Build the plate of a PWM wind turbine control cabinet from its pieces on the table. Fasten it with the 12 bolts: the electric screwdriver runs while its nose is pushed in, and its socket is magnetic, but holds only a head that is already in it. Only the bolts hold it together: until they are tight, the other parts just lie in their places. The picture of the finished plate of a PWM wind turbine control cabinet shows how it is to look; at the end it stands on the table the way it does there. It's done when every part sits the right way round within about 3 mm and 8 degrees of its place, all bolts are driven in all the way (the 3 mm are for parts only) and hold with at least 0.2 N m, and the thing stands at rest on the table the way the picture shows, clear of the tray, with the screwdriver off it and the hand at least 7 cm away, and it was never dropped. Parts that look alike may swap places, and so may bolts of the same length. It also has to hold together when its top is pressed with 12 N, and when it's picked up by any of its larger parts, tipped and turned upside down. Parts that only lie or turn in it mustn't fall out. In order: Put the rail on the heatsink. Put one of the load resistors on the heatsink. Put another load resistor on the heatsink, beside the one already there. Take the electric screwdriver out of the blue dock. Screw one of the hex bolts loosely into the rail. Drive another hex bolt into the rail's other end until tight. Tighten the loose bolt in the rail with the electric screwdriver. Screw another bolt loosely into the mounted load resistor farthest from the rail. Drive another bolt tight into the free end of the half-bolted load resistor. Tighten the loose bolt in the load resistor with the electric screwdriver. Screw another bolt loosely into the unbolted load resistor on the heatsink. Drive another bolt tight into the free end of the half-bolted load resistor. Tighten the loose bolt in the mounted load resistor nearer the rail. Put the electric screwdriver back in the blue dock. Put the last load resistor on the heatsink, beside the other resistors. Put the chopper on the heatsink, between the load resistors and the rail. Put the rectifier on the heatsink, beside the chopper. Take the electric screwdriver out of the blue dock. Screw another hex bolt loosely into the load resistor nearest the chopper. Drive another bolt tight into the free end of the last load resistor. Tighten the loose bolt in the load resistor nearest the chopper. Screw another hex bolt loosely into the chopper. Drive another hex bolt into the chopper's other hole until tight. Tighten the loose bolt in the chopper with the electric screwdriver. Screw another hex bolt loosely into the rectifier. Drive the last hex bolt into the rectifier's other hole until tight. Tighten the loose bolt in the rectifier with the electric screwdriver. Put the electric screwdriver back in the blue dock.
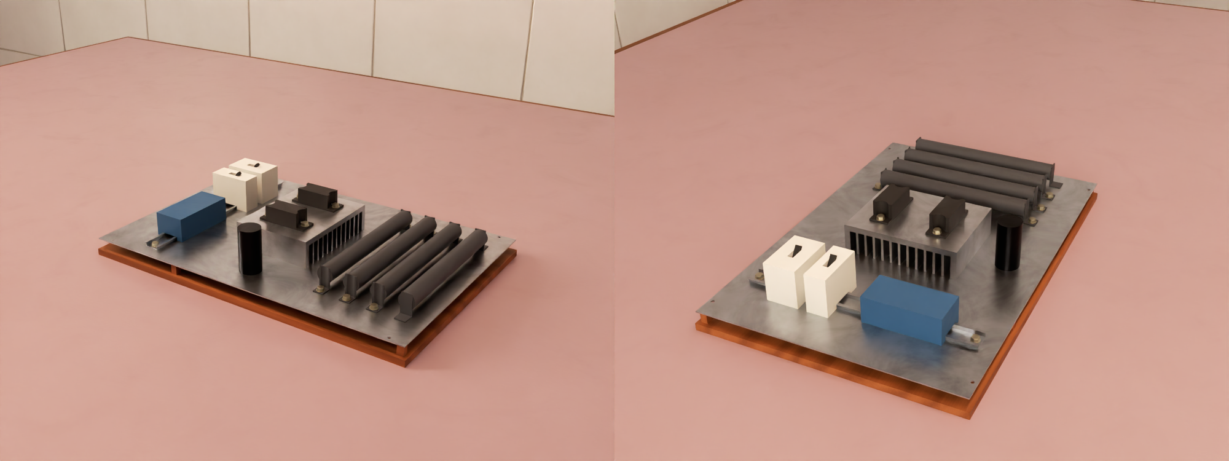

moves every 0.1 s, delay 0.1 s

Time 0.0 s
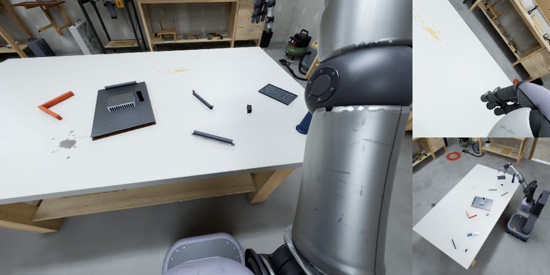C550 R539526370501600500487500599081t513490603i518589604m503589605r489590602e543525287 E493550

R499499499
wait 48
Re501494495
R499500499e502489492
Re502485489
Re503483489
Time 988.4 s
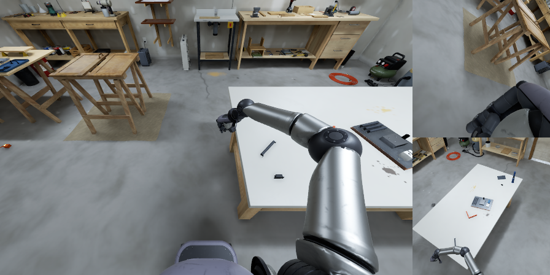C550 R522634372506600497425506566000t517537568i514540605m505536563r492533556e573569297 E500550

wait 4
R500499499500502500500
R503500498499506500500
R506501497499511499500
R509503496498516499500
R511504495497520498500
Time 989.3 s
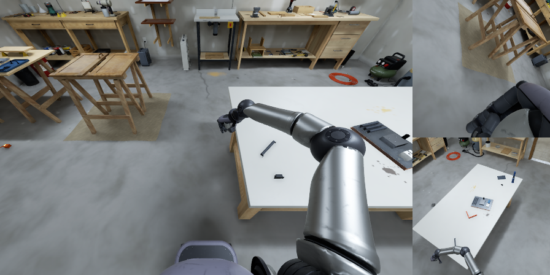C550 R523635371506600496430507571000t517537568i514540605m505536563r492533556e573567297 E500550

R514504495497523498500
R515504495497524498500
R516504495497525498500
R516504495497525498500e494482498
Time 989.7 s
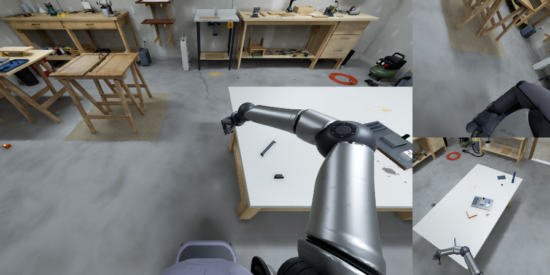C550 R528636370506599491449511585000t517537568i514540605m505536563r492533556e573562296 E500550

R515504495497526498500
R515505494497526498500
R515505495497526498500
R515505495497525499500
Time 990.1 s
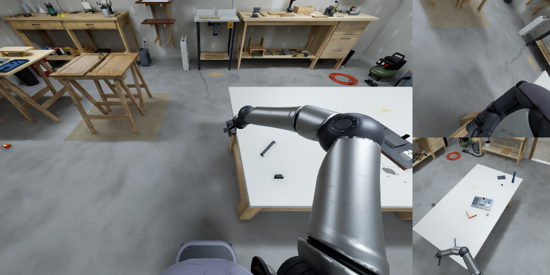C550 R533638368504599486475515596000t517537568i514540605m505536563r492533556e570556295 E500550

R516504495497525499500
R516505495496525500500
R516504495496526500500e493494500
R516504494496526500500
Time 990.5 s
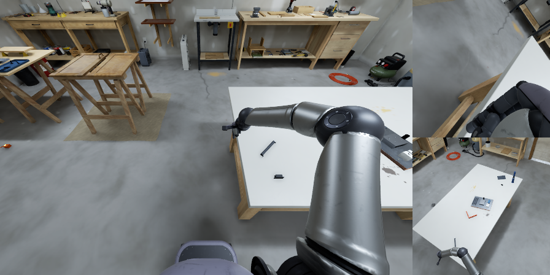C550 R538640367500598481502519598000t517537568i514540605m505536563r492533556e567552296 E500550

R516504494497526500500
R516504494497525501500
R515504495497525501500
R516504495497525501500
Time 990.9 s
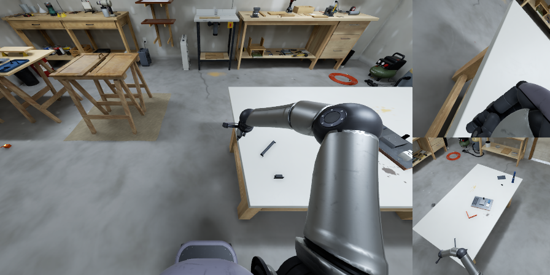C550 R543642365493597479529523593000t517537568i514540605m505536563r492533556e565551296 E500550

R516504494496525501500
R516504494496525501500e499503501
R516505494497525501500
R517505494497526501500
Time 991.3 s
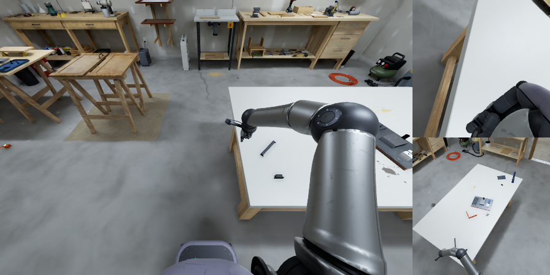C550 R548643363485596478553527580000t517537568i514540605m505536563r492533556e563550296 E500550

R517504494497526502500
R516504494498526502500
R516504494498525503500
R516505493498525503500
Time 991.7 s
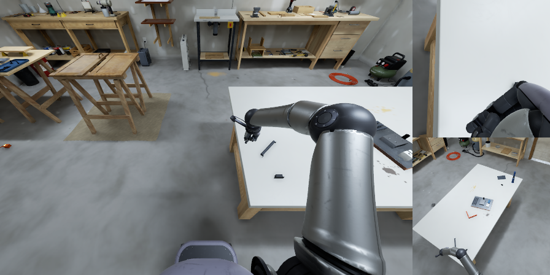C550 R553645362477595480573530561000t517537568i514540605m505536563r492533556e563551296 E500550

R515505493498525503500e507505500
R515506492498525503500
R515505493499525503500
R516505493499525503500
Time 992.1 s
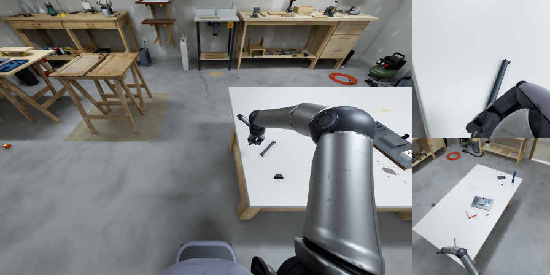C550 R558647360469594486586534538000t517537568i514540605m505536563r492533556e565553297 E500550

R516505493499525503500
R516505493499526503500
R515505493499526503500
R515505493499525503500
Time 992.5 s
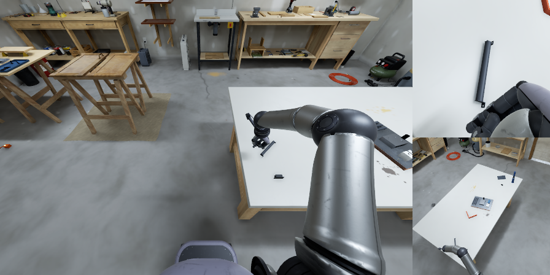C550 R563649358462593495592538513000t517537568i514540605m505536563r492533556e567555297 E500550

R515505493500525503500
R515505493500525503500e510506497
R515505492501525503500
R516505492501525504500
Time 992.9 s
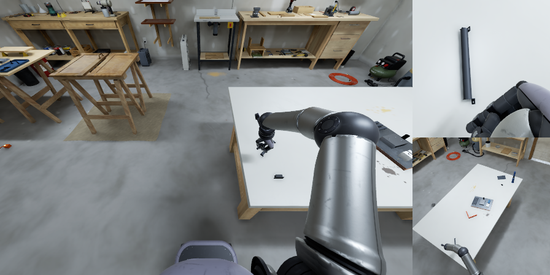C550 R568651357459591506590541487000t517537568i514540605m505536563r492533556e568556296 E500550

R515505492502525504500
R515505492502526503500
R515505492501526503500
R515504492501525503500
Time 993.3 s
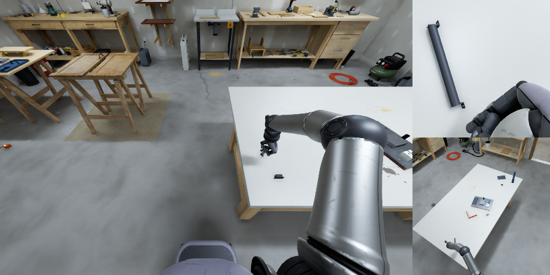C550 R573653355459589519581545464000t517537568i514540605m505536563r492533556e572557295 E500550

R515504492501525503500
R513503493501523503500
R511502494501519503500
R508502496501515502500
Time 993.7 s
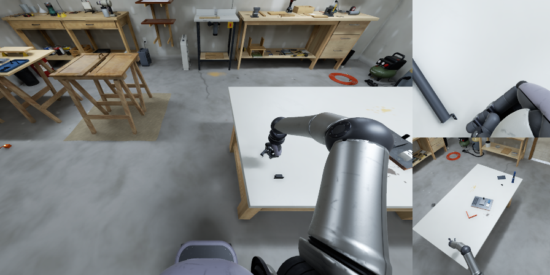C550 R578654353462587531567549444000t517537568i514540605m505536563r492533556e574558294 E500550

R505501497
R502500498501505500500
R500499499500502500500
hold
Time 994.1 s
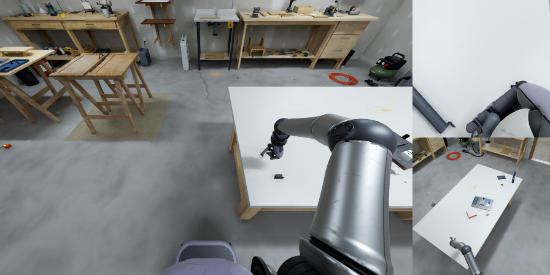C550 R580655352464587535560550438000t517537568i514540605m505536563r492533556e575558293 E500550

hold
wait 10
R499501500e503503499
R498503501
R496508502
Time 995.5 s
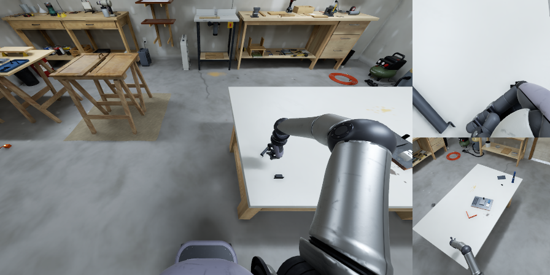C550 R580655353464587535560550437000t517537568i514540605m505536563r492533556e575558293 E500550

R494512503
R492515505
R491516506501500500500
R491516506
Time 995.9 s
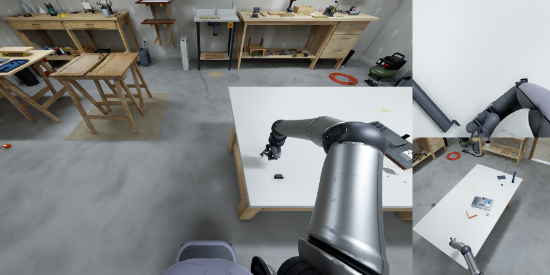C550 R579658354465587535560550437000t517537568i514540605m505536563r492533556e575561295 E500550

R492516505
R494514504
R496511502
R498508500
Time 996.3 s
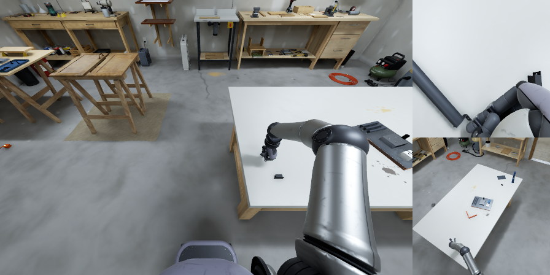C550 R577664356464586536560550438000t517537568i514540605m505536563r492533556e572566297 E500550

R499506499
R501504498
R502502497
R503501496
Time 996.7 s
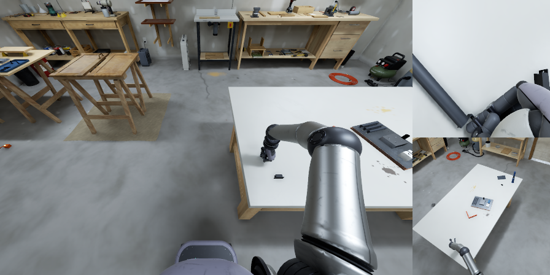C550 R576666356464586536560550438000t517537568i514540605m505536563r492533556e572568298 E500550

R503500494i500501500
R504500494
R505501494
R505501494i500502501
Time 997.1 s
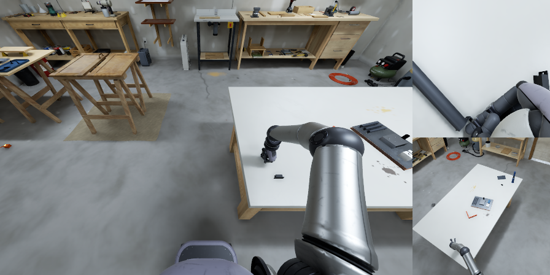C550 R578667355464586536560550438000t517537568i515538604m505536563r492533556e573567297 E500550

R504501494
R504500494
R502498494i499504501
R500496494i499505502
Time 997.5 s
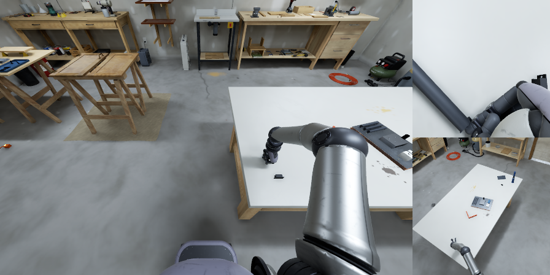C550 R579667353464586536560550438000t517537568i515538604m505536563r492533556e574567297 E500550

R497493494
R496487496
R495483497i500501500
R496484498i500499500e503488495
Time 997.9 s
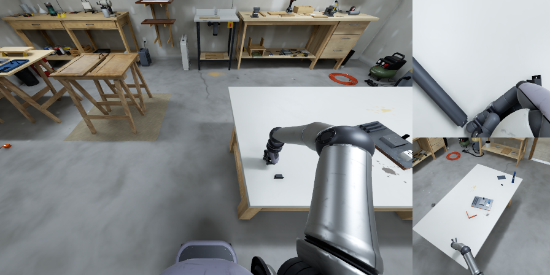C550 R579666351464586536560550438000t517537568i514541605m505536563r492533556e574564296 E500550

R497487498
hold
R498495499
R499495499
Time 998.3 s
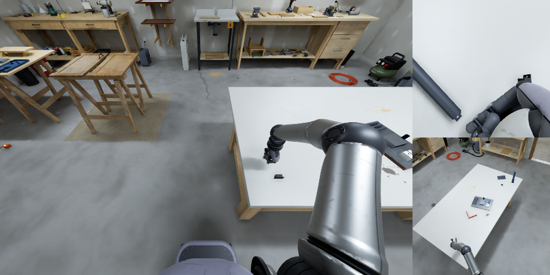C550 R578661351464586536560550438000t517537568i515540604m505536563r492533556e575561295 E500550

R499493500
R499492500
R499492499
R499493499
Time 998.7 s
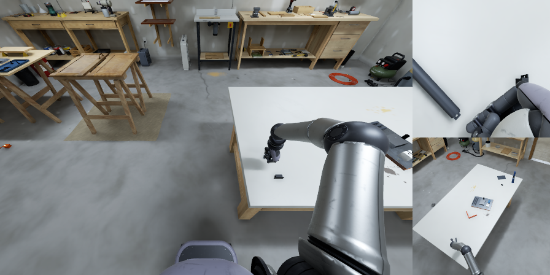C550 R578660351464586536560550438000t517537568i515540605m505536563r492533556e575560294 E500550

R500495499
hold
hold
hold
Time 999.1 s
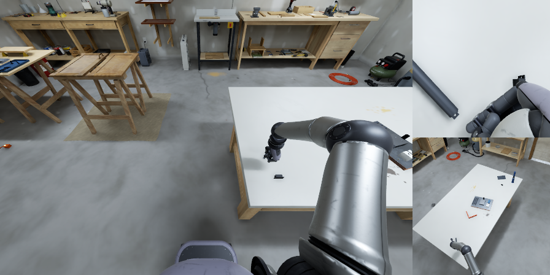C550 R578658351464586536560550438000t517537568i515540605m505536563r492533556e575559294 E500550

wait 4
B500497500
B500486500
B500472500
B500463500
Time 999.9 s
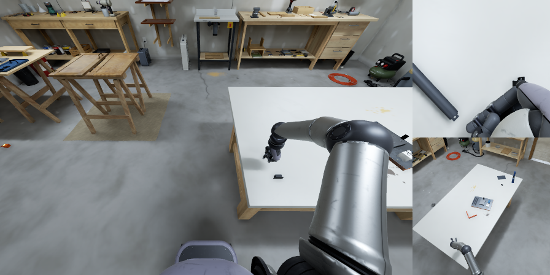C550 R579658351465587536560550438000t517537568i515540605m505536563r492533556e577559294 E500550

B500464499
B500475499
hold
hold
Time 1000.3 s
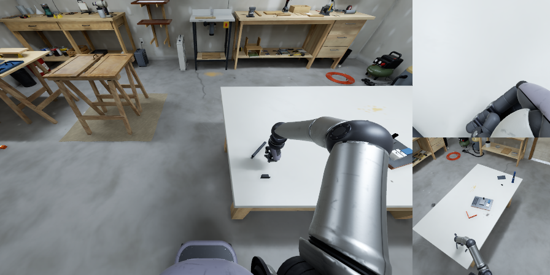C550 R577659351464586536559551438000t517537568i515540605m505536563r492533556e573559294 E500550

hold
hold
R503501499500501500500
hold
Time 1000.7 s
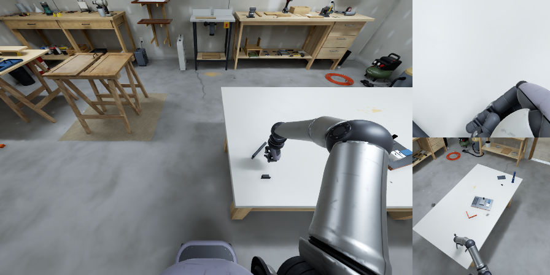C550 R578658351465586536560550438000t517537568i515540605m505536563r492533556e576559294 E500550

hold
hold
hold
hold
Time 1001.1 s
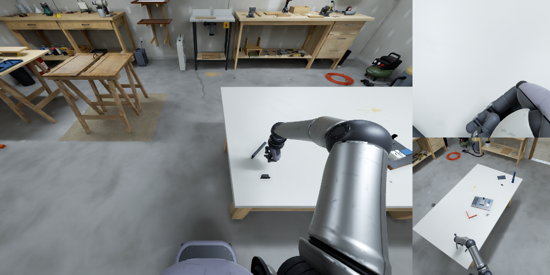C550 R578658351465587536560550437000t517537568i515540605m505536563r492533556e575559294 E500550

hold
hold
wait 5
R499499500500499500500
R500498501500495499500
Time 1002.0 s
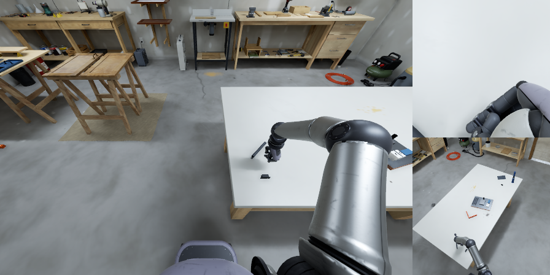C550 R578658351465586536560550437000t517537568i515540605m505536563r492533556e575559294 E500550

R500498502500491499500
R500498504499485498500
R500498505499481497500
R500498506499477496500
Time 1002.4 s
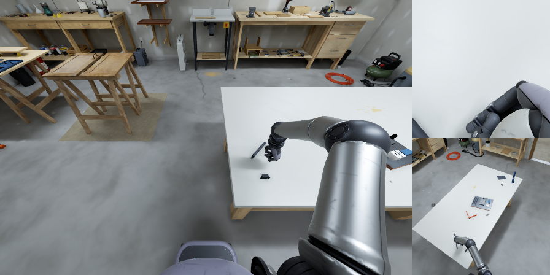C550 R578658352462587531567549444000t517537568i515540605m505536563r492533556e575559294 E500550

R500497505499475496500
R500497506498475496500
R500497506498474496500
R500498506498474496500
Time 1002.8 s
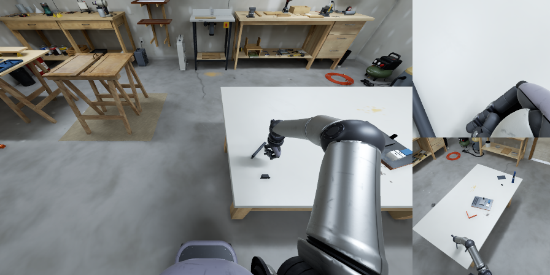C550 R578658354459589519581545463000t517537568i515540605m505536563r492533556e574560295 E500550

R499498506499474497500e501504501
R499497506499475497500
R499497506499475497500
R500497506500475496500
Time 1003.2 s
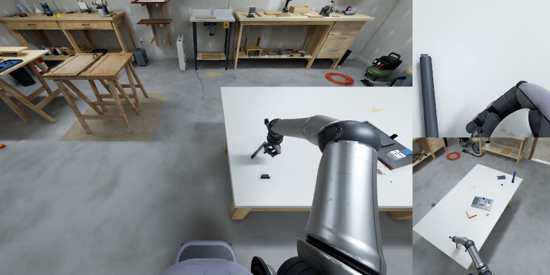C550 R578657355459591506590541487000t517537568i515540605m505536563r492533556e573561295 E500550

R499497506501474496500
R499497506501474496500
R498497506501474496500
R499497506502474496500e504500498
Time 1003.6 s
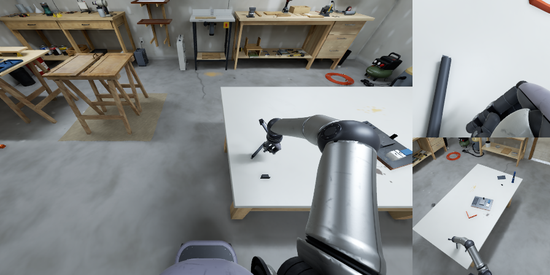C550 R579657357463593495592537513000t517537568i515540605m505536563r492533556e573561296 E500550

R498497506502474496500
R499497506502475497500
R499497506502475496500
R499497505502475497500
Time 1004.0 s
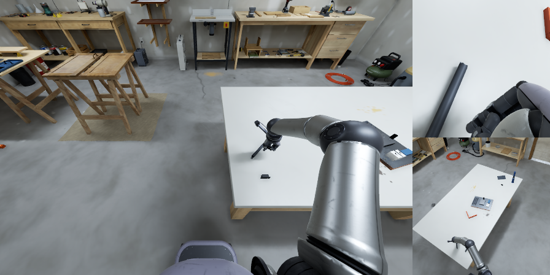C550 R578656359469594486586533539000t517537568i515540605m505536563r492533556e574561295 E500550

R499497505502474496500
R499497505502474497500
R498498505502474497500
R498498505503475497500
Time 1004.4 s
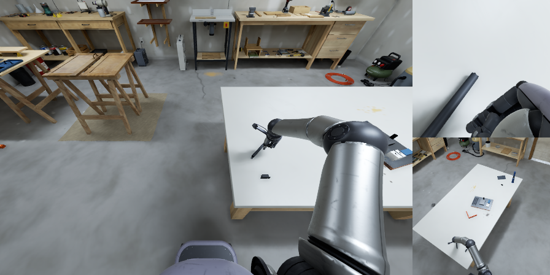C550 R579656361478596481572529563000t517537568i515540605m505536563r492533556e575560294 E500550

R498498505503475498500
R499497505504474498500e514504493
R499497504504474498500
R499497504504474498500
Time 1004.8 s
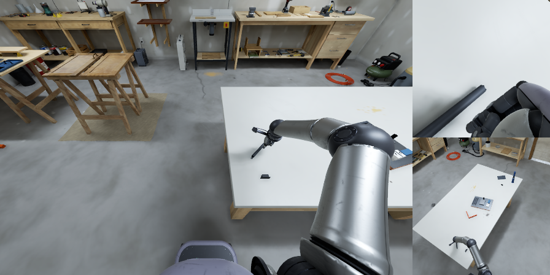C550 R579655362486597479552526581000t517537568i515540605m505536563r492533556e577561293 E500550

R499497504504475499500
R498497505504475499500
R499497505504475499500
R499498505504474499500
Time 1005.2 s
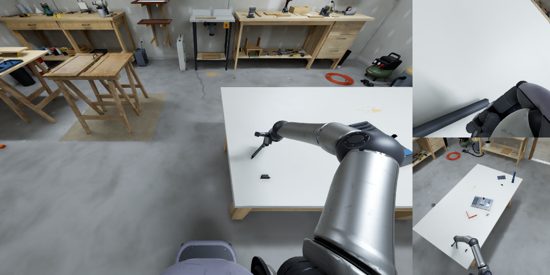C550 R579655364494598480528521594000t517537568i515540605m505536563r492533556e582563291 E500550

R500498505504474499500
R500498504504474499500
R500497504504474500500
R500497504504474500500
